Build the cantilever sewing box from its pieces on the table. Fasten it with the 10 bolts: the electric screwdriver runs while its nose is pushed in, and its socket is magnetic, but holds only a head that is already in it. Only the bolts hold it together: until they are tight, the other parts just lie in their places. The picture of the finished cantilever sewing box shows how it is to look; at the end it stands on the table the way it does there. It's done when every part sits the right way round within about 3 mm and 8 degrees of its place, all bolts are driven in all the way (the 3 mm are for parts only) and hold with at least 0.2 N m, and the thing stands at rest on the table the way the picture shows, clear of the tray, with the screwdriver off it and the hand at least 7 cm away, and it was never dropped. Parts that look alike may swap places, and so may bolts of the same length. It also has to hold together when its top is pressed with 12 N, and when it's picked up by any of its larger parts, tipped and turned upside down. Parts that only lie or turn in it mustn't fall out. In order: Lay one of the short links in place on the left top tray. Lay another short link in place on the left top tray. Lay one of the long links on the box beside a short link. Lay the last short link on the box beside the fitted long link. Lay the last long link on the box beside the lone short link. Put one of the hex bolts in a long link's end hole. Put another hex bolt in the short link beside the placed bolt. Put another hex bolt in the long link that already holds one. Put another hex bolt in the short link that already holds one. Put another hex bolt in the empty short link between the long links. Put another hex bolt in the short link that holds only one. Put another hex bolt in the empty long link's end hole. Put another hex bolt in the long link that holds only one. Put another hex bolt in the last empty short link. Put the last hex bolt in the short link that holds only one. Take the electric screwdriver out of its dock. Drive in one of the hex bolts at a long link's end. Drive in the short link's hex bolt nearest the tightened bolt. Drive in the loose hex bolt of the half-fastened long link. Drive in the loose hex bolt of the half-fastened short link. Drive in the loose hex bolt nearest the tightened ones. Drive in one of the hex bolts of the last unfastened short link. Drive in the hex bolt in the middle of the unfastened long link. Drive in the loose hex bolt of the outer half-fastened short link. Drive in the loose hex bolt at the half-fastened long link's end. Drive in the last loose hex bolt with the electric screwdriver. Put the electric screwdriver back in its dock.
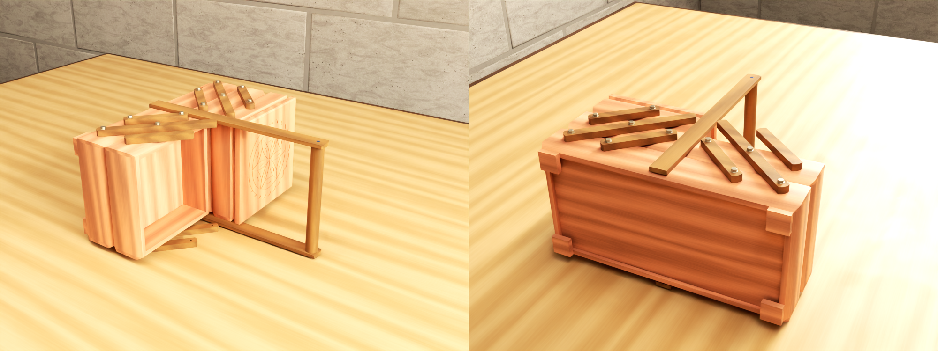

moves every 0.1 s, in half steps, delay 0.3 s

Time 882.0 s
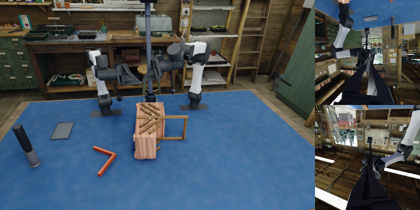C535 R483611451599491487515527595001 L485605456404528507486476404015

hold
hold
R501496504498498500500
hold
hold
R500496502
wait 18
L497500495
L493504495
L489508494
L485508495
L485506495
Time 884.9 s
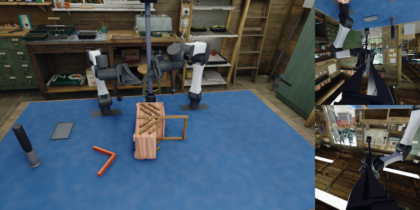C535 R483611451599490488514528595001 L485605456404528507486476404015

L487504496
L489502492
hold
hold
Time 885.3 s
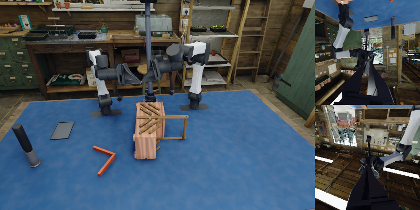C535 R483611451599490488514528595001 L483606456404528508485476404015

L497500493
L497500495500498502485
hold
L499500496
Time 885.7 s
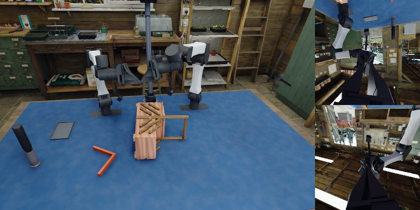C535 R483611451599490488514528595001 L482607456404528507486476404015

hold
hold
hold
hold
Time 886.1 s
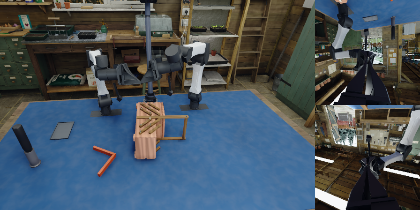C535 R483611451599491488514528595001 L482607455404527507486476404006

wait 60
R501494504496498499514
R501494504496498499508
hold
hold
R500496502
R497496504
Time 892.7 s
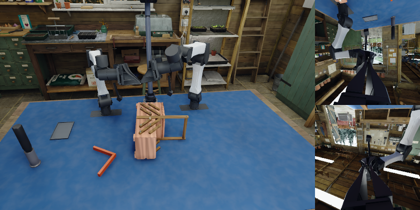C535 R483611451599491488514528595009 L482607455404527507486476404006

R491498503
R483500505
R473506506 L505502495500498498500
R462510508 L523508494501494494500
R455510513 L540528490504492487500
R453506515500494498500 L554566491510488473500
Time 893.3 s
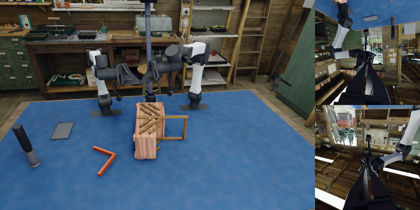C535 R482611451599490487515529595009 L482607455404527507486476404006

R455500505507498495500 L565602497519486461500
R455492476519510493500 L574630508525486449500
R456488446534526491500 L582640520528486442500
R457486420544542493500 L586638529526490441500
